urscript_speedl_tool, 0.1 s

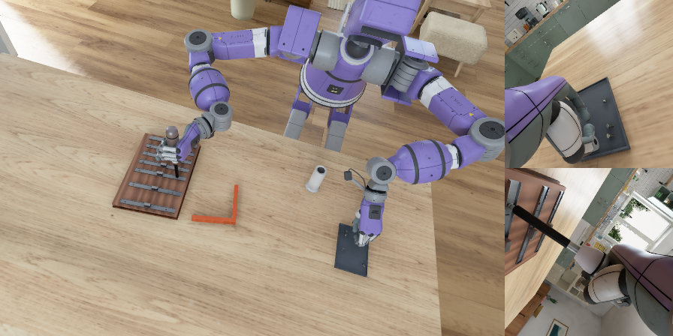R -187 736 570, -100 6 -8, 8 5 -100, 0, tips 35 64 102, 20 38 68, 5 36 68, -9 33 62. L 430 879 410, 0 100 -5, 4 5 100, 1, tips 18 -35 106, 18 -59 108, 6 -43 74, -10 -40 66. Base. Camera 902, 11 81 58, 99 -13 0

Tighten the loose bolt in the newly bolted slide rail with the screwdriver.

speedl(in_tool([0.003, 0.001, 0.002, 0.00, 0.00, 0.00]), a=5) # right
rq_move(255) # right
set_thumb([0.000, 0.000, 0.000]) # right
set_index([0.000, 0.000, 0.000]) # right
set_middle([0.000, 0.000, 0.000]) # right
set_ring([0.000, 0.000, 0.000]) # right
speedl(in_tool([0.000, 0.000, 0.000, 0.00, 0.00, 0.00]), a=5) # left
rq_move(253) # left
set_thumb([0.000, 0.000, 0.000]) # left
set_index([0.000, 0.000, 0.000]) # left
set_middle([0.000, 0.000, 0.000]) # left
set_ring([0.000, 0.000, 0.000]) # left
set_base([0.000, 0.000, 0.00])
